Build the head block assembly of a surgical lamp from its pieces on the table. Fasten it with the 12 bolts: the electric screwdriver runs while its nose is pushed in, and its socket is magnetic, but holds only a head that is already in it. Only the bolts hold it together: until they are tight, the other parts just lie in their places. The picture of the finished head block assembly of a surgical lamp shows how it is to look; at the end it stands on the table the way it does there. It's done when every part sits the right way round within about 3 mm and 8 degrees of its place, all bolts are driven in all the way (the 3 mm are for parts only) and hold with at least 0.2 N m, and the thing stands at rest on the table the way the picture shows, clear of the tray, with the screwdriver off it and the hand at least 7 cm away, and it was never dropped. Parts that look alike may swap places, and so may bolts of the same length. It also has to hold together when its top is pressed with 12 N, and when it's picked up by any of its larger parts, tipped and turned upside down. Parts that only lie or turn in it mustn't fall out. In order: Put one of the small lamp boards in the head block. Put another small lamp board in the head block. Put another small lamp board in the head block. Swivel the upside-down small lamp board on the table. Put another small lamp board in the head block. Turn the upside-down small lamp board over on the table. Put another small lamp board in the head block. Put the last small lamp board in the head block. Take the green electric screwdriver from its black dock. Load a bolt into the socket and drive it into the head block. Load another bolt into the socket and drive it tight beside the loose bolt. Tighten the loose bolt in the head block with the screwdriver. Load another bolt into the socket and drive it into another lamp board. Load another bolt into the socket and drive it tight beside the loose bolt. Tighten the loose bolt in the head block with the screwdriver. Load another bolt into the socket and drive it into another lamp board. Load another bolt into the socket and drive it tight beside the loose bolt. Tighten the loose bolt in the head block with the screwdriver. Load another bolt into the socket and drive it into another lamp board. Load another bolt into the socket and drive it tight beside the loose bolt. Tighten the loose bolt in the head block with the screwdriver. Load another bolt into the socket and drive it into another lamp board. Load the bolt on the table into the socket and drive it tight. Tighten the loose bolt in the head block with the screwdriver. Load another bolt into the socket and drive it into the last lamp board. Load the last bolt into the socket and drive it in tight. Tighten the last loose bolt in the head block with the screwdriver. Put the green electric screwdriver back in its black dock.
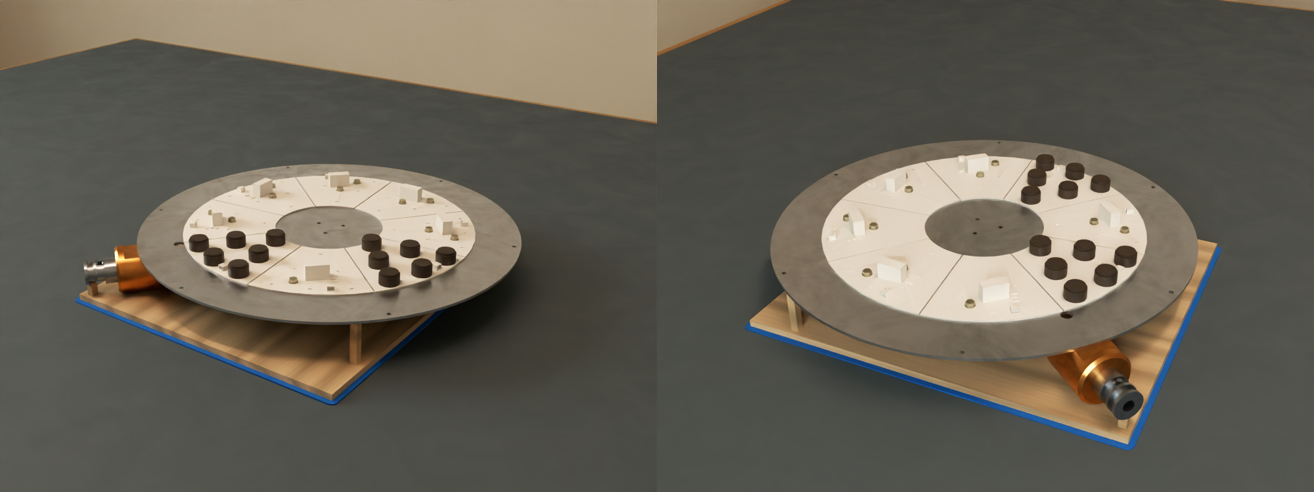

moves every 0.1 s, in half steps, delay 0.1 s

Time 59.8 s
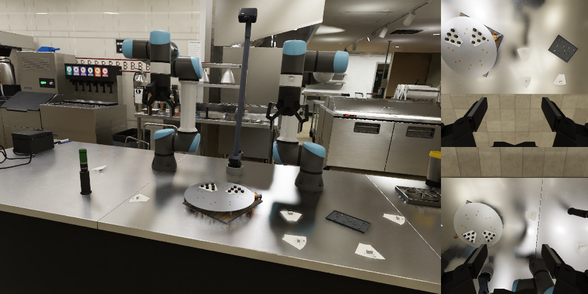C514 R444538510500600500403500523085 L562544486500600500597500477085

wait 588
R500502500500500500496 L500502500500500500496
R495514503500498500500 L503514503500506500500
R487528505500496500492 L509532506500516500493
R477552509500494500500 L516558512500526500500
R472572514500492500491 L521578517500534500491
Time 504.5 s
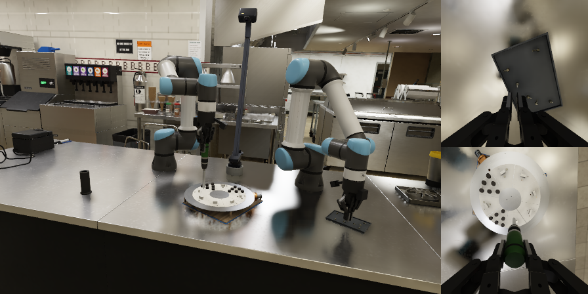C514 R488573526499600499458499409030 L632625485502600498590499544008

hold
hold
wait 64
R498502500 L498506500500498500500
R496510501 L498514502500494500500
R496514501 L497518503500494500500
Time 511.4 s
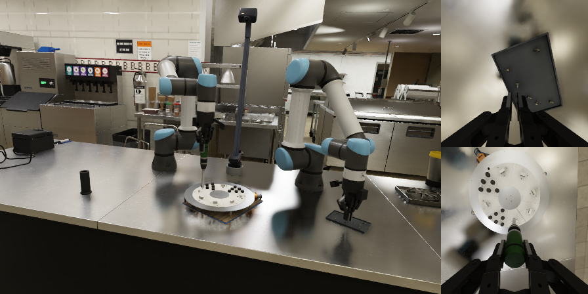C514 R487574526499600499458499409030 L632626485502600498589499545008

R498510502 L497514505
R498506500 L494510507
R500506500 L494504511
R500506500 L493500513
L493500513
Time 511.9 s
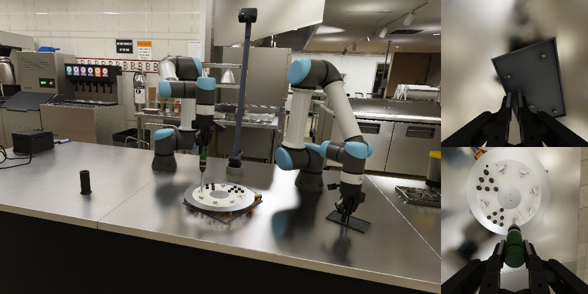C514 R486577526499600499458499409030 L631628486502600498588499547008

L493500513
L494500511
L494496507
L500490502
L506484499
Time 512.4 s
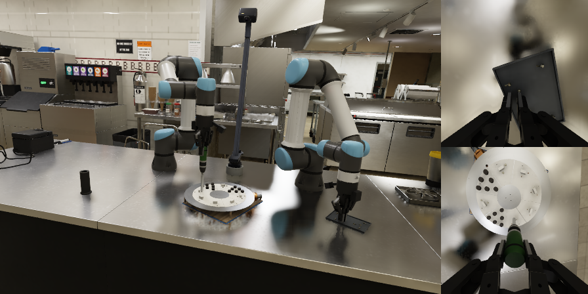C514 R486577526499600499458499409030 L629628489502600498588499547008

L510486500
L508490500
L508494502
L506496501
L502498500
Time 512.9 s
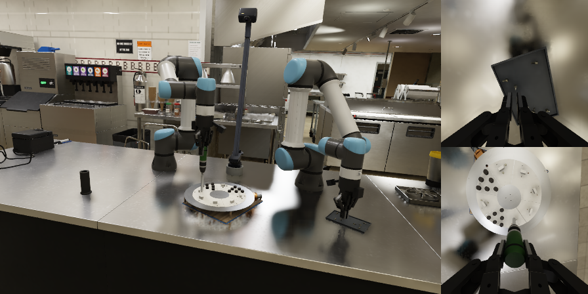C514 R486577526499600499458499409030 L631625489502600498588499547008

hold
hold
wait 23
L502502500500490500500
R498500500 L503508505500464500500
L505514507500444500500
